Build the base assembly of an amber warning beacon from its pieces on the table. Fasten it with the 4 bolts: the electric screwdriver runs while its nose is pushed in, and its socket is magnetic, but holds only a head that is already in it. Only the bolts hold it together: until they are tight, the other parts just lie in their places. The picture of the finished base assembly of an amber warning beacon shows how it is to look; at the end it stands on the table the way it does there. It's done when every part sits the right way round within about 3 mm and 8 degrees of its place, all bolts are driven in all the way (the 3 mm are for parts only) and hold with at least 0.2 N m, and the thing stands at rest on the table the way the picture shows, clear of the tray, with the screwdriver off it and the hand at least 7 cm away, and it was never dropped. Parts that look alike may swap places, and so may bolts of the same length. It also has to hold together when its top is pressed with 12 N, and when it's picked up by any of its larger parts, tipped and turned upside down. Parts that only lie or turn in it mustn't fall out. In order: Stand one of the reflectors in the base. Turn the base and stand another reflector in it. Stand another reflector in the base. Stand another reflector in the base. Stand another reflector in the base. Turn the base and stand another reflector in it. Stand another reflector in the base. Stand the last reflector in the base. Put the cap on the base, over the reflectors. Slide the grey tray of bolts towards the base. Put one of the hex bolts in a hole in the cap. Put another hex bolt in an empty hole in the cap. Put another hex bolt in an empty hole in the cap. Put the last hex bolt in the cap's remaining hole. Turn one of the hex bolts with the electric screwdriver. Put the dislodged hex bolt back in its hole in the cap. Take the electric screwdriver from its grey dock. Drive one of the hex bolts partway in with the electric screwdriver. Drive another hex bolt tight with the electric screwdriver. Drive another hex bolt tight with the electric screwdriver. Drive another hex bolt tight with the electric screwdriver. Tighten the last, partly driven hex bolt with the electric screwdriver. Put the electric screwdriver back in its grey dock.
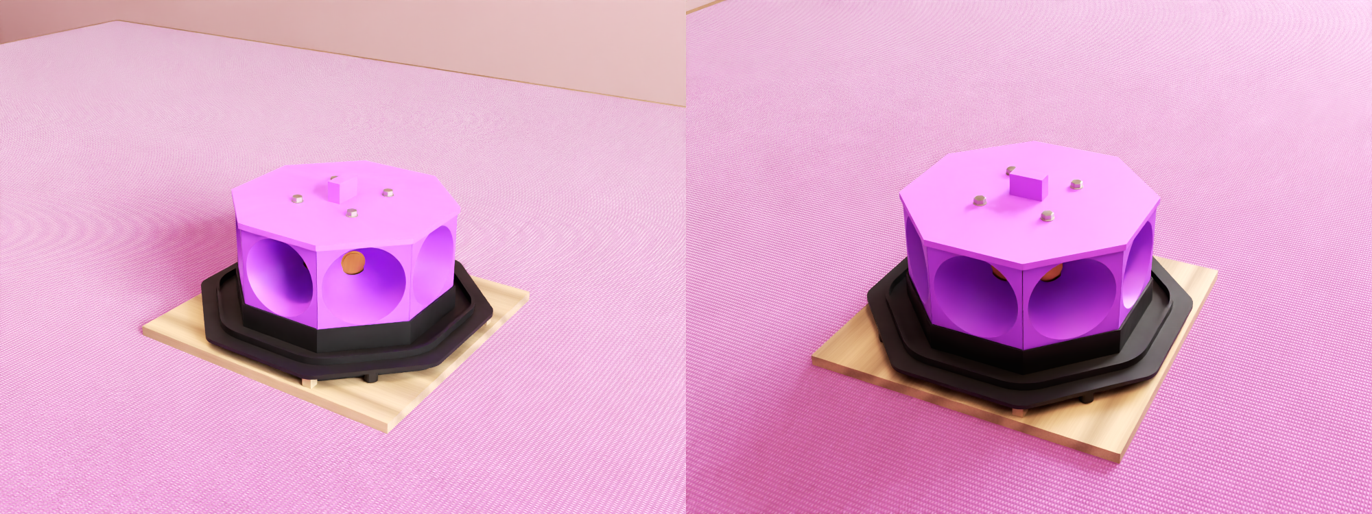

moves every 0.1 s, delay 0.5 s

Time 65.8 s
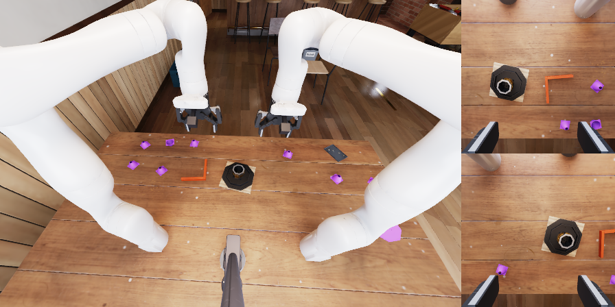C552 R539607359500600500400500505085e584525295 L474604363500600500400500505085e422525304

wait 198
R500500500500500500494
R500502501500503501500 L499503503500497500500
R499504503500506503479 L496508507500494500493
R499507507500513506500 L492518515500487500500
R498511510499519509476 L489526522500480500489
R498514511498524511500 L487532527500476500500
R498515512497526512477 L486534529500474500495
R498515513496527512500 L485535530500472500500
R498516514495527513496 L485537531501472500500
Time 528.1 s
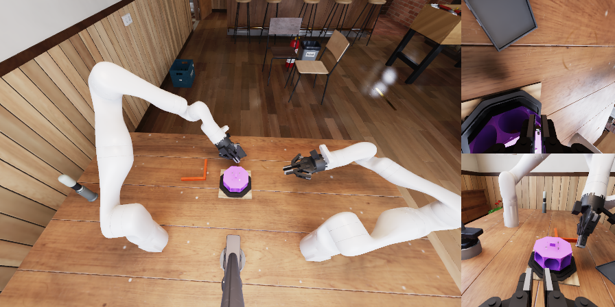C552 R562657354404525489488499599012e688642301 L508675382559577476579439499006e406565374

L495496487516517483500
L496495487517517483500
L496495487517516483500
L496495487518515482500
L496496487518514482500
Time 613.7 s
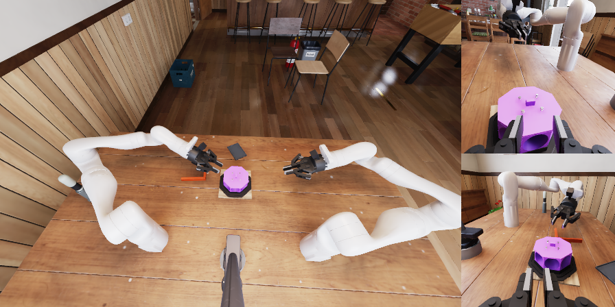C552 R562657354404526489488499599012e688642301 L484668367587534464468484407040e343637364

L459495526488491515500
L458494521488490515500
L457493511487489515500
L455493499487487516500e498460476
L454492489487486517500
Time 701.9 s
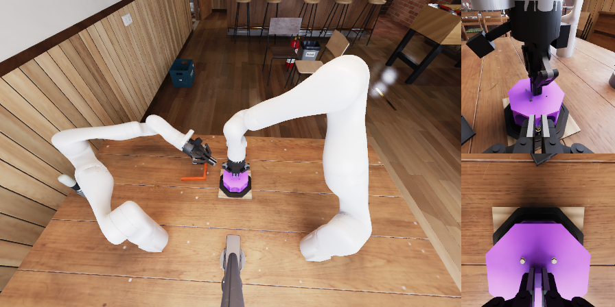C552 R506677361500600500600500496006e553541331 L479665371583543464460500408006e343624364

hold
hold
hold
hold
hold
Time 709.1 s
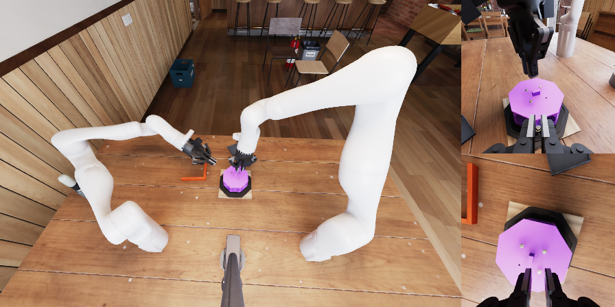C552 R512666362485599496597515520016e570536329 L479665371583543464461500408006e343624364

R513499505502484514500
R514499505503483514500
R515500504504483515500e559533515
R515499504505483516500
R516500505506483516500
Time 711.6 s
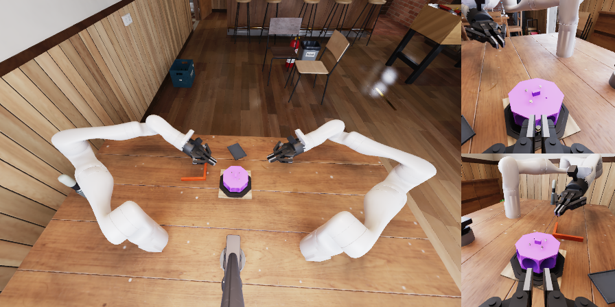C552 R548662374410533472470500596012e674636338 L479665371583543464460500408006e343624364

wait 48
L501500499
L504500497500500499500
L510501493499500498500
L520502486498500495500
L529502480497499493500
L534503476497499492500
L535504477497499492500
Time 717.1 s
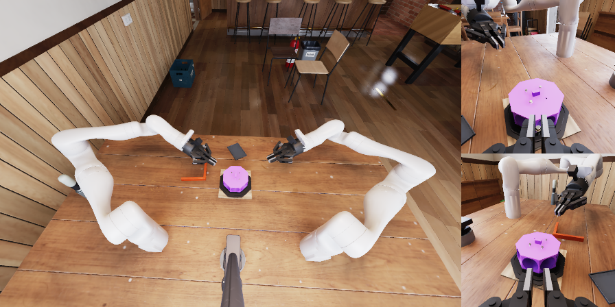C552 R548662374410533472470500596012e674637339 L479665371583543464460500408006e343624364

L528508481498500494500
L519513487498500496500
L510516494
L505517498
L501513500
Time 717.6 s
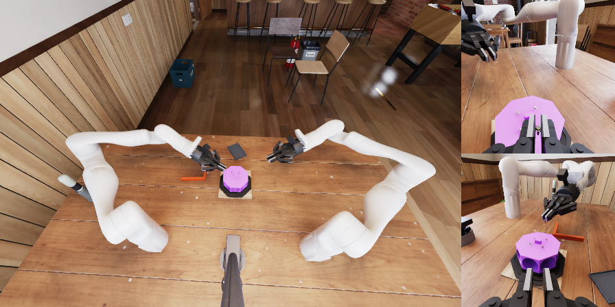C552 R548662374410533472470500595012e674637339 L492666362587533463461500408006e347632368

L500508500500500500500
hold
hold
hold
hold
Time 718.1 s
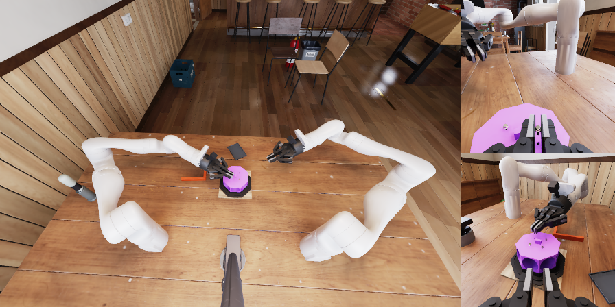C552 R548662374410533472470500596012e674636338 L500673357588527462460500408006e352643372

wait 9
L500501500
L500504500
L500505500500500501500
L500504500
L500502500
L500502500
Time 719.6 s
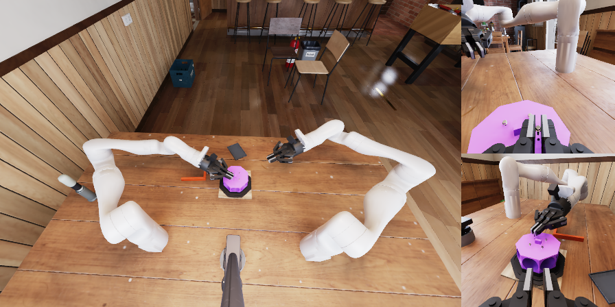C552 R548662374410533472470500595012e674637339 L500674357588527462460500408006e352645371

hold
L500502500
L500502500
L500503500
hold
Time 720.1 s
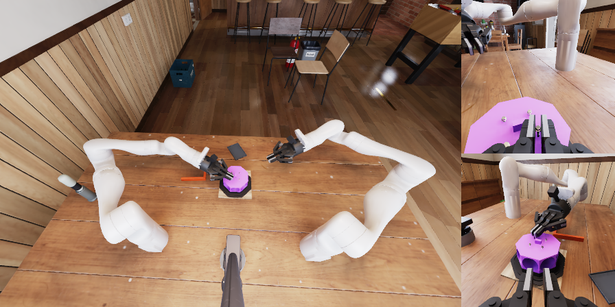C552 R548662374410533472470500595012e674637339 L500676357588528462460500408006e353645372

hold
hold
hold
hold
hold
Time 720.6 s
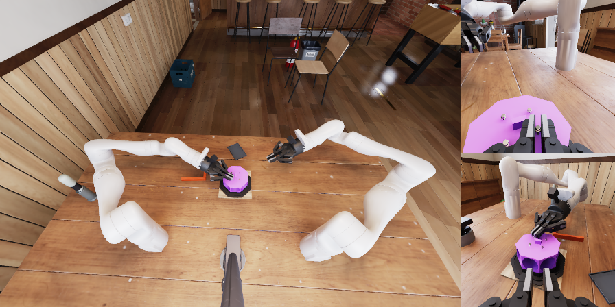C552 R548662374410533472470500595012e674637339 L500677357588528462460500408006e353646371

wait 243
L500501500
L500502500500500500514
L500501500500500500506
hold
L500500500
hold
hold
hold
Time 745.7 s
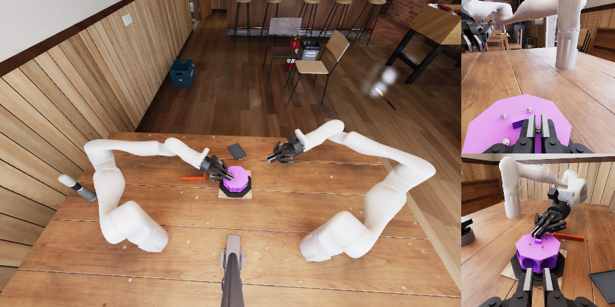C552 R548662374410533472470500596012e674637339 L500678357588528462460500408006e353646371

hold
L498499501
L496498502
L493496503
L491492504
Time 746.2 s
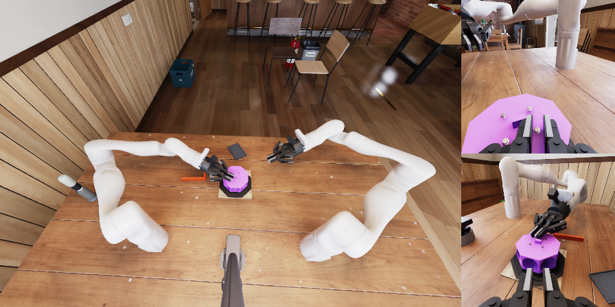C552 R548662374410533472470500595012e674637339 L500678357588528462460500408012e353646371

L487486505499500500507
L482481504498499503500
L475479502496498506522
L466480499492496510500
L458483496489495514517
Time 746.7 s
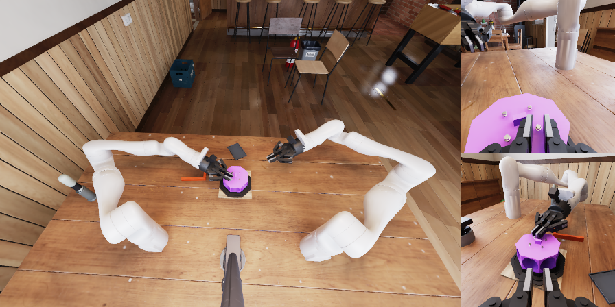C552 R548662374410533472470500596012e674637339 L498677358588528462460500408012e351646370

L454485494488493516500
L453486493487492516510
L453486493487492516500e483446460
L453486493487491516500
L453486493488491517500
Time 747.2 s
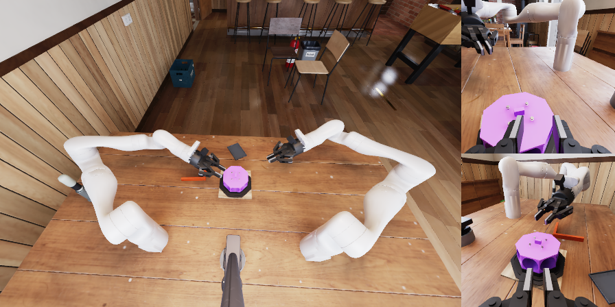C552 R548662374410533472470500596012e674637338 L487668359587533463464491407034e343632364

L453486494488490516500
L454486495489489516500
L453486494489489516500
L453486494489488516505
L452486494490487516500e514459457
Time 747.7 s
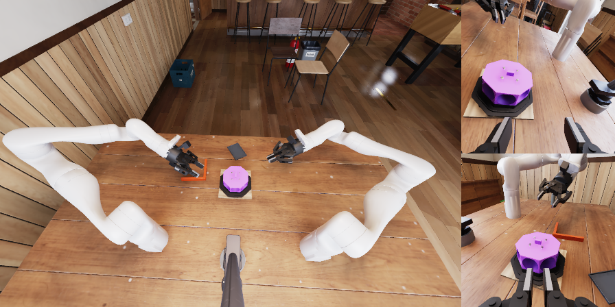C552 R548662374410533472470500596012e674637338 L462660356580550467486462409060e332601343

L452486494491487515500
L452486494491487515500
L453486494491486515497
L452486495492485515500
L451486495492484515500
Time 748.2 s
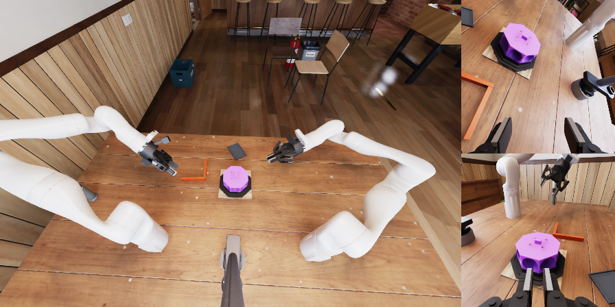C552 R548662374410533472470500596012e674637338 L439653353571564471515446417060e335573318

L451486494493484515500
L451486495494484514500
L451486495494484514500e525482483
L451486495494483514500
L452486495495482514500
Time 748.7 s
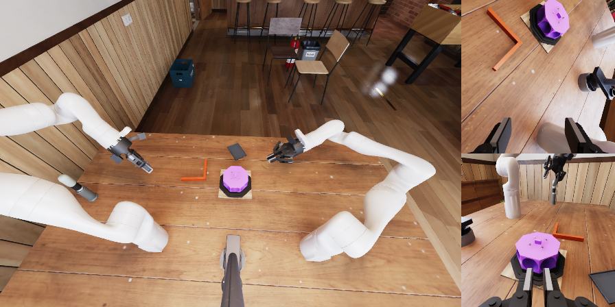C552 R548662374410533472470500596012e674637338 L412645349557579477554443437062e346555297

L451488494496482513500
L451490494497482513500
L450495494498481513500e515492493
L451500495499481513500
L451505494499481513500
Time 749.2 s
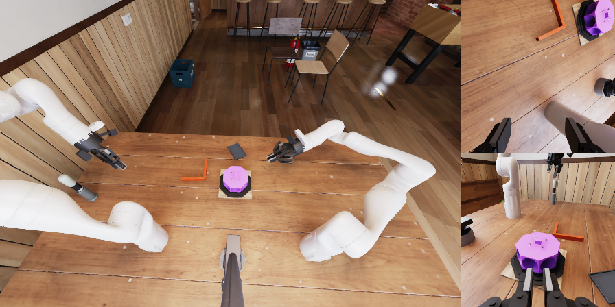C552 R548662374410533472470500596012e674637338 L386637347541589483582455465062e361543285

L451506495500481512500
L451507494501480512500e504498496
L452508494502480512500
L455508495502481511500
L458506495502483510500
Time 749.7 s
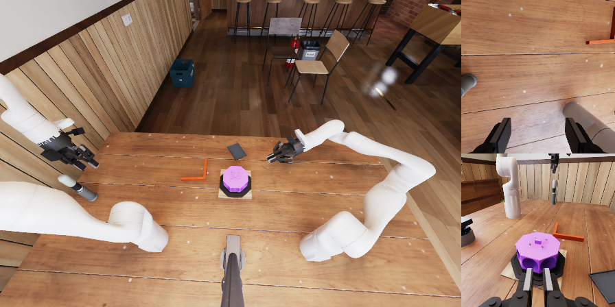C552 R548662374410533472470500596012e674637338 L361633343525596490597475498062e370537281

L469505497502488508500
L481503498502492505500
L492502499
L497501500
hold
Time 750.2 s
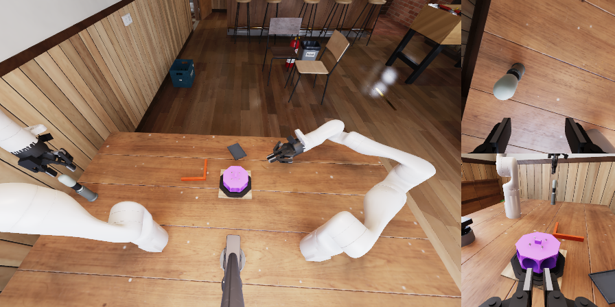C552 R548662374410533472470500596012e674636338 L336637340507600497594494533062e372536280

hold
hold
hold
hold
hold
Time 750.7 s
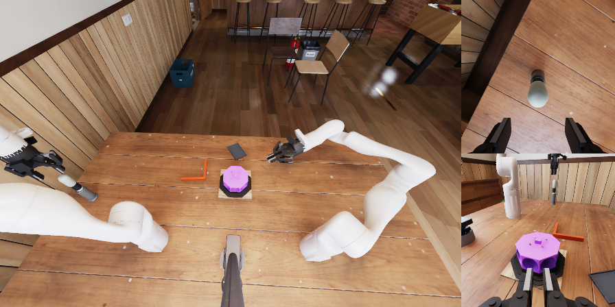C552 R548662374410533472470500595012e674636339 L326638339500600500589500545062e373536280

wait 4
L499502501
L499504502
L498510503e491505500
L498515505
L497520506
L497522505
L498525502
L500526502
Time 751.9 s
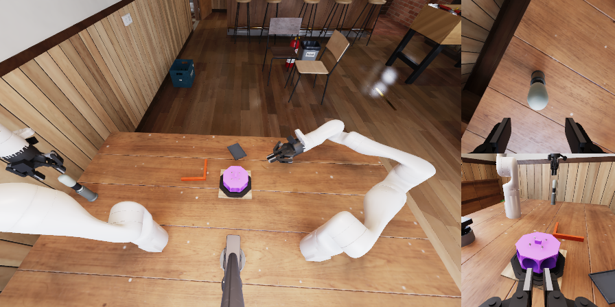C552 R548662374410533472470500595012e674637339 L326639339500600500589500545062e372537280

L500525500e489507500
L501523500
L501519500
L500514500
L500509500
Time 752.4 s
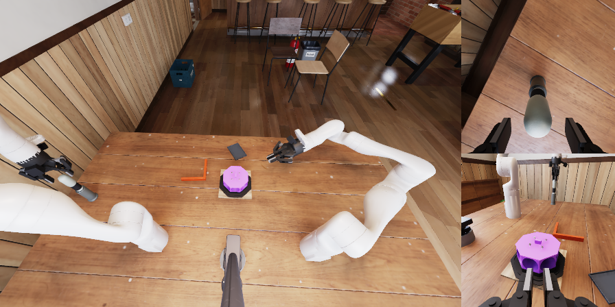C552 R548662374410533472470500596012e674636339 L325651342500600500589500545062e365540282

L499504501
hold
L500501499
L500500500500500500460
L500500500500500500460
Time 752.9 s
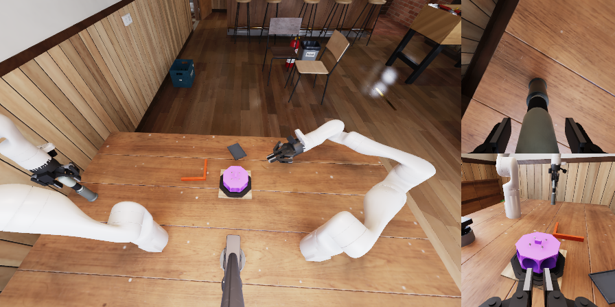C552 R548662374410533472470500596012e674636339 L325661342500600500589500545062e360544283

L500499500500500500460
L500500500500500500460
L500500500500500500490
L500500500500500500490
L500500500500500500490
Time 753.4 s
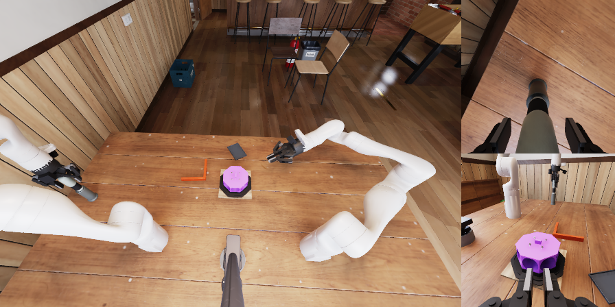C552 R548662374410533472470500595012e674637339 L325662342500600500589500545058e359544283

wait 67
L500499500
L500498500
L500494500
L500489500
L500484500
L500479500
L500474500e510494496
L500471500
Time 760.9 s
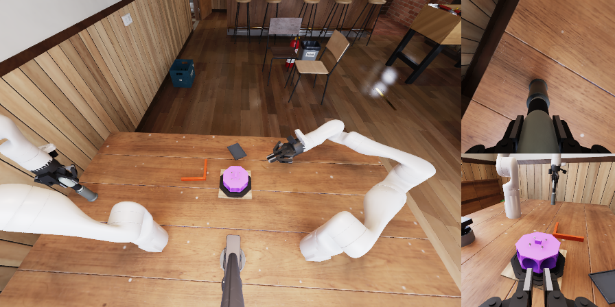C552 R548662374410533472470500595012e674637338 L325662342500600500589500545034e360544283

L500470500
L500468501
L502468502
L505470504
L511475510e510495503
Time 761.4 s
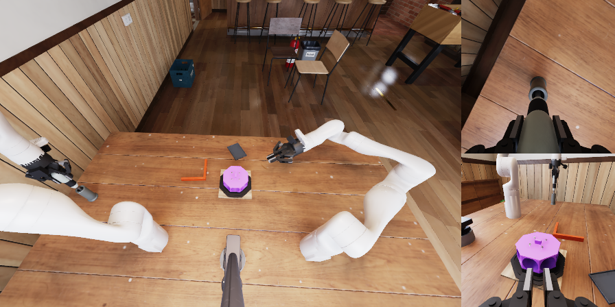C552 R548662374410533472470500595012e674637339 L325651342500600500589500545034e364541282

L518481515
L527488521
L533494526
L537498529
L538499530
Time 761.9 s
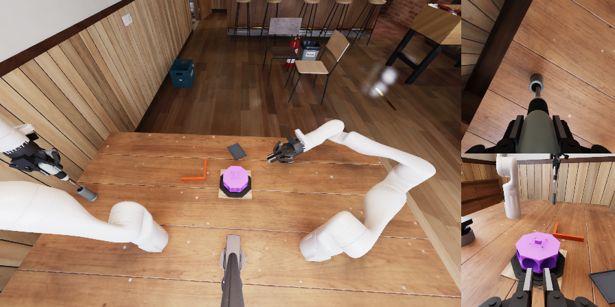C552 R548662374410533472470500595012e674637339 L326635343500600500589500545034e371537282

L540499531e507497515
L541500531
L540499531
L540499531
L540499531
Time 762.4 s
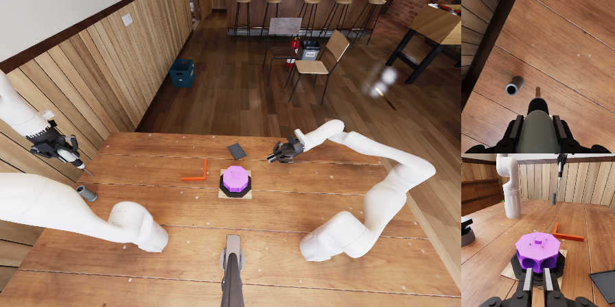C552 R548662374410533472470500595012e674636339 L342631355500600500589500545034e377533287

L540499531
L539499532e497504524
L540500532
L541499532
L541499531
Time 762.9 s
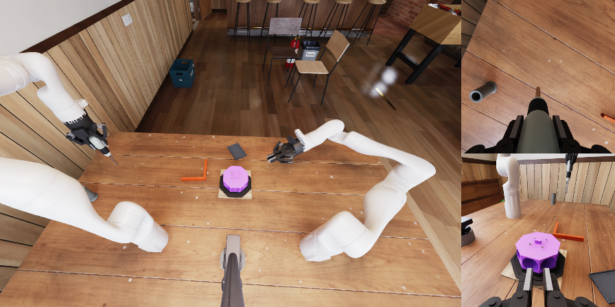C552 R548662374410533472470500595012e674636339 L363632372500600500589500545034e381532297

L540499530
L541498528
L541498521e506505525
L541498513
L542499501
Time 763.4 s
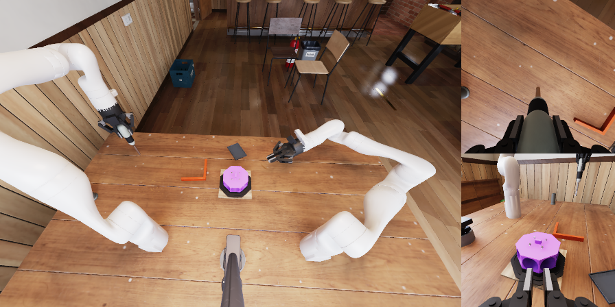C552 R548662374410533472470500595012e674636339 L385632388500600500589500545034e381534311

L544498491
L545498484
L546498481e517492493
L546498479
L546498478
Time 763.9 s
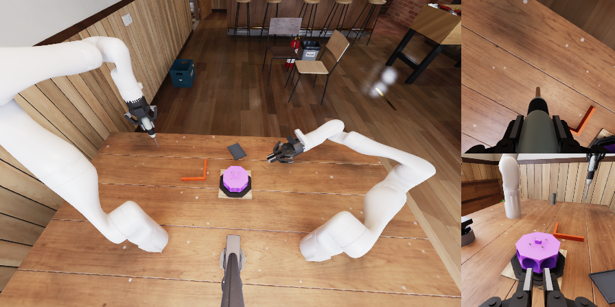C552 R548662374410533472470500595012e674636339 L406631399500600500589500545034e384536325

L545498478
L545498478
L545498478e515497499
L545498478
L545498478
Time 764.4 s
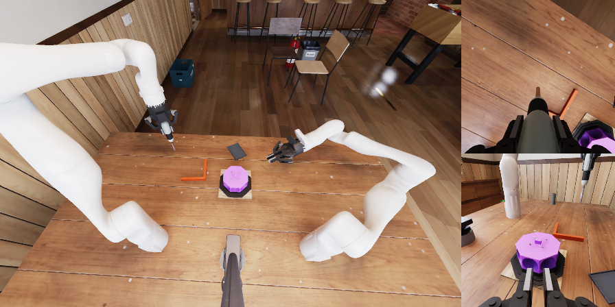C552 R548662374410533472470500595012e674637339 L430631390499600500589500545034e394532323

L546498478
L546499478e515501509
L545498479
L545498479
L546498478
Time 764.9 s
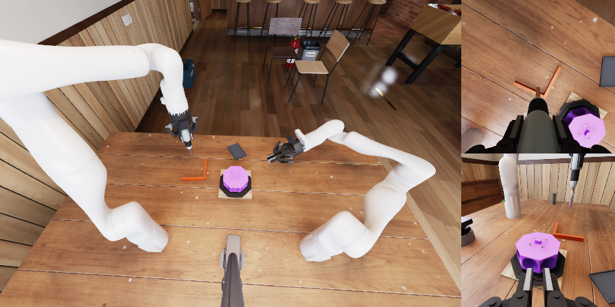C552 R548662374410533472470500595012e674636339 L454630378499600500589500545034e403530322

L544499478
L543499479e522506516
L538501481
L533503484
L524505488
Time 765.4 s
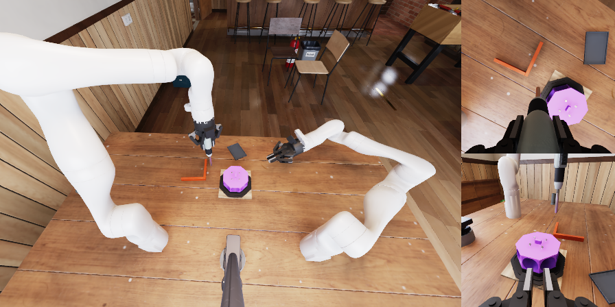C552 R548662374410533472470500595012e674636339 L478630367500600500589500545034e413530326

L516506492
L508505496
L503504499
hold
hold
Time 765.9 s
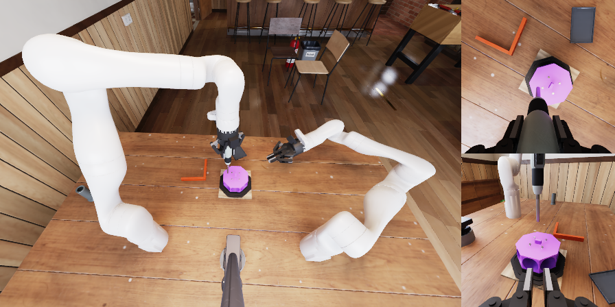C552 R548662374410533472470500595012e674636339 L498631357499600500589500545034e425533334

hold
hold
hold
hold
hold
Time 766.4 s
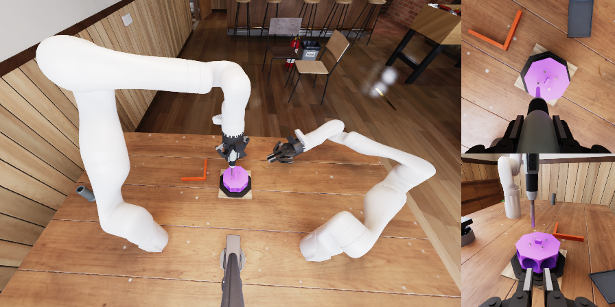C552 R548662374410533472470500596012e674636339 L502633355500600500589500545034e428534336

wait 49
L500501500
L500505501
L499510501
L499515501
L499515500
L500512501e501503507
L500506500
L500503501
L500501501
